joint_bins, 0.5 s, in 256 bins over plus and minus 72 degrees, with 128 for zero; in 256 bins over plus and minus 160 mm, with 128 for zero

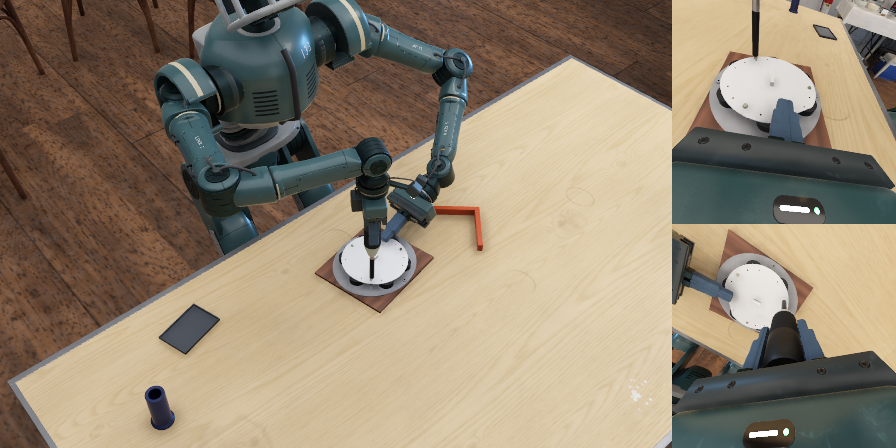R joints 92 21 -87 88 -89 94 12, 482 -55 181, 0 0 -100, 82 -57 0, 37. L joints 47 51 -81 101 -42 30 -91, 409 53 39, 9 -93 -36, -100 -9 0, 0. Torso joints 345. Base. Camera 1393 -872 1432, -55 44 -71, 64 77 -2

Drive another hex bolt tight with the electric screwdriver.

127 128 127 128 127 127 128 63 128 128 128 128 128 128 128 0 128 128 128 128
